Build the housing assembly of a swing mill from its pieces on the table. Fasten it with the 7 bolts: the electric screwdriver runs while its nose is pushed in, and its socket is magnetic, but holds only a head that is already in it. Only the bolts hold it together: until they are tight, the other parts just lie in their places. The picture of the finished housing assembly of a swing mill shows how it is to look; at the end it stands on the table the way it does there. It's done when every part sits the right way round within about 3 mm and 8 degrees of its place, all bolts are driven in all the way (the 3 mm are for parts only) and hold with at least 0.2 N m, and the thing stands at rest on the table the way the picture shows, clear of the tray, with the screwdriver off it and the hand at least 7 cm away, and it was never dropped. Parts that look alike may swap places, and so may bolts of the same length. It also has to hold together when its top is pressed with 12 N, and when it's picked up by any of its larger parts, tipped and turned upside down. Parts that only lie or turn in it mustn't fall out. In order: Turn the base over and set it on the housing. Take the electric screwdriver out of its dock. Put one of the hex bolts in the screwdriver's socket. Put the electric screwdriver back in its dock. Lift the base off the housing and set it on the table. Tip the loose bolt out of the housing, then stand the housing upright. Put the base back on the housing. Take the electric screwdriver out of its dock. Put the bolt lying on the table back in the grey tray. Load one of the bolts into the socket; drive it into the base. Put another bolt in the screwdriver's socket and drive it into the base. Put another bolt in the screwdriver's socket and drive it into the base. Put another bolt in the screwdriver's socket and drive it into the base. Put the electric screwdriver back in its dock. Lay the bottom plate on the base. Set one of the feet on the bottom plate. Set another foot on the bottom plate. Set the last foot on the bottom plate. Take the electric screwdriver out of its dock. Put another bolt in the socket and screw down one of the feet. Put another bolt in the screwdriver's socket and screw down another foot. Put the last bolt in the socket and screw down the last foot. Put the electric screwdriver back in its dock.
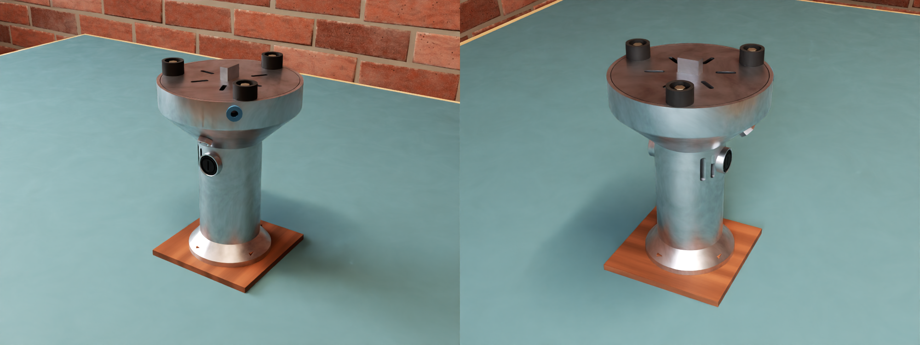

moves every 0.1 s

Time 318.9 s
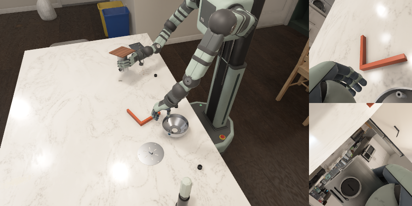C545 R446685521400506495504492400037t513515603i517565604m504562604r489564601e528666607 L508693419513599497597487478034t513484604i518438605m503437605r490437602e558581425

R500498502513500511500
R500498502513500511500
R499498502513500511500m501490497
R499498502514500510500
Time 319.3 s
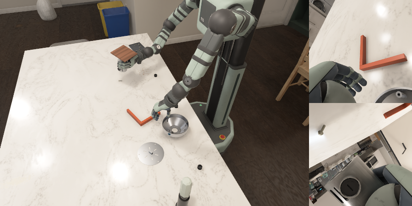C545 R445685521401489495504513401037t513514603i517565604m504562604r489564601e526664607 L508693419513599497597487478034t513484604i518438605m503437605r490437602e558581425

R500498502514500510500
R500498501513500511500
R500498501513500511500
R501497501513500511500
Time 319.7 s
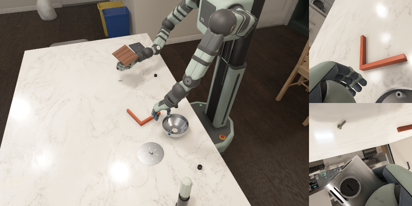C545 R445684521404474491500534406037t513514603i517565604m504562604r489564601e524663607 L508693419513599497597487478034t513484604i518438605m503437605r490437602e558581425

R500497502513500511500
R500498502513500510500
R500498501513500510500
R500497501513500511500t501530493
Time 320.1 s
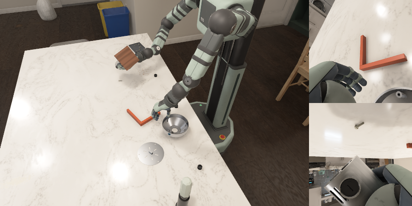C545 R445683522409461484493552415037t513514603i517565604m504562604r489564601e522662607 L508693419513599497597487478034t513484604i518438605m503437605r490437602e558581425

R501497501513500511500e499500499
R501498502513500511500
R501498502514500511500
R500497502513500510500
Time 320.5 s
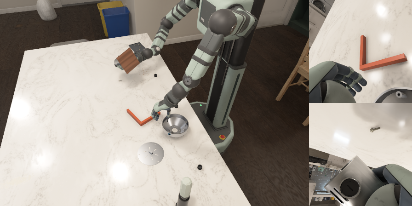C545 R445682522417450475482566428037t513514603i517565604m504562604r489564601e521661607 L508693419513599497597487478034t513484604i518438605m503437605r490437602e558581425

R500498501513500510500
R500497501513500511500
R501497501513500511500
R501497501513500511500t502530493
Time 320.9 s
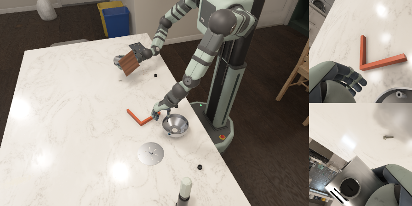C545 R445681521427443463470576442037t513514603i517565604m504562604r489564601e519660607 L508693419513599497597487478034t513484604i518438605m503437605r490437602e558581425

R501496500514501511500
R502497499514500510500m500490497
R503497498513500510500
R503497496513500511500
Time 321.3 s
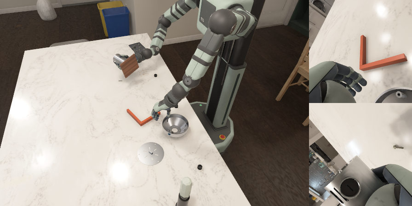C545 R446680521436440451456580459037t513515603i517565604m504562604r489564601e518658606 L508693419513599497597487478034t513484604i518438605m503437605r490437602e558581425

R504498492513500511500
R504498490513500511500
R505498489513500511500
R506498488513500510500
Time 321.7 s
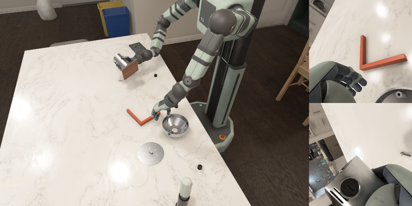C545 R448680516447441439442578476037t513515603i517565604m504562604r489564601e516658603 L508693419513599497597487478034t513484604i518438605m503437605r490437602e558581425

R507498487513500510500e499502491
R507498488513500511500
R507498487513500511500
R507497487513500511500
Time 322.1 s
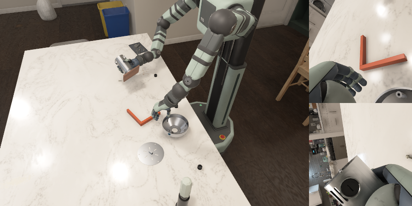C545 R451680510457447427429570491037t513515603i517565604m504562604r489564601e515658599 L508693419513599497597487478034t513484604i518438605m503437605r490437602e558581425

R507497487513500510500t503530493
R507496487514500510500
R508497488514500511500
R508498488513500511500
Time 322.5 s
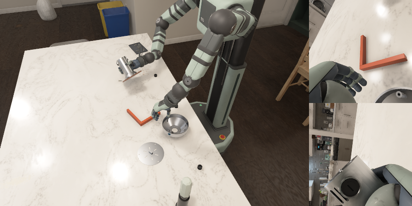C545 R454680504464456418420559503037t513515603i517565604m504562604r489564601e513657596 L508693419513599497597487478034t513484604i518438605m503437605r490437602e558581425

R507498487513500511500
R507498486513500511500
R507497484513500511500
R508499483514500511500
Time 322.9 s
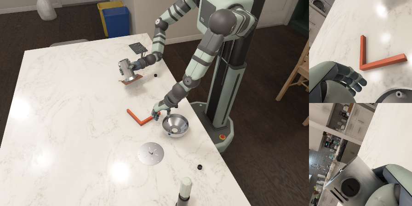C545 R457680497471467410410542514037t513515603i517565604m504562604r489564601e512657591 L508693419513599497597487478034t513484604i518438605m503437605r490437602e558581425

R510502482514500510500
R511502482513500510500
R511503481513499511500e502503483
R510504481514500511500
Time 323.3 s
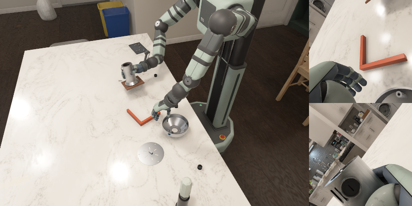C545 R462682487476484404404520521037t513515603i517565604m504562604r489564601e512657584 L508693419513599497597487478034t513484604i518438605m503437605r490437602e558581425

R510505481513500510500
R510505481512500510500
R509508483510500508500
R507514487506500504500
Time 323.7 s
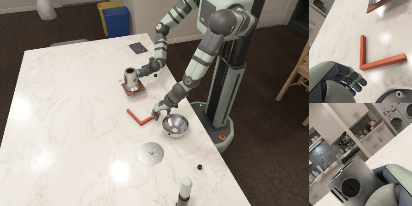C545 R466686479477498403403502523037t513514603i517565604m504562604r489564601e513658575 L508693419513599497597487478034t513484604i518438605m503437605r490437602e558581425

R506516490
R505513493
R503507496
hold
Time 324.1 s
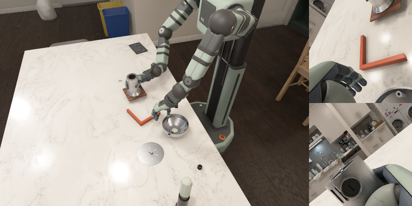C545 R467692475477500403403500523037t513514603i517565604m504562604r489564601e517661569 L508693419513599497597487478034t513484604i518438605m503437605r490437602e558581425

Rm500490497
R500499502
hold
hold
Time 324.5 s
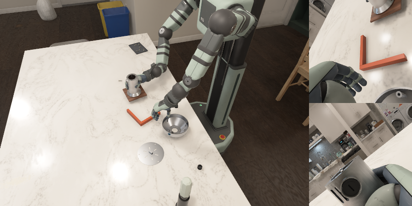C545 R467692475477500403403500523037t513514603i517565604m504562604r489564601e517661569 L508693419513599497597487478034t513484604i518438605m503437605r490437602e558581425

hold
hold
hold
hold
hold
Rr501493499
Rt502530492
hold
hold
hold
hold
hold
Rt501529493
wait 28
R501499501
R501501501
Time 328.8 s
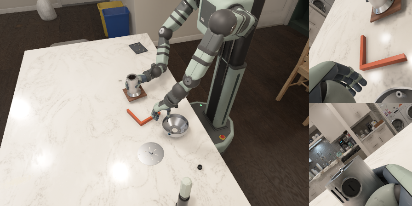C545 R467692475477500403403500523037t513515603i517566604m504562604r490564601e517661569 L508693419513599497597487478034t513484604i518438605m503437605r490437602e558581425

R501503501
R501503501
R501503502
R501504502
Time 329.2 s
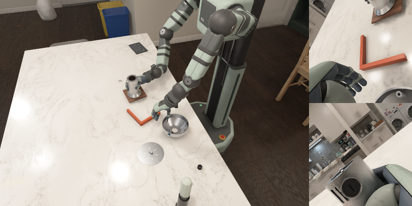C545 R467694475477500403403500523037t513515603i517566604m504562604r490564601e519662568 L508693419513599497597487478034t513484604i518438605m503437605r490437602e558581425

R501503501
R502502501
R502502501
R501502502
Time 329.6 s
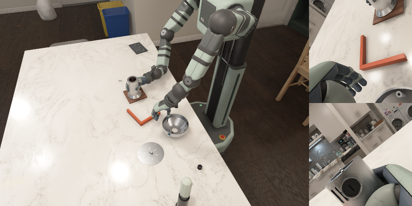C545 R468696475477500403403500523037t513515603i517566604m504562604r490564601e520663567 L508693419513599497597487478034t513484604i518438605m503437605r490437602e558581425

R501502503
R502503504m500490497
hold
R501501502t502529493
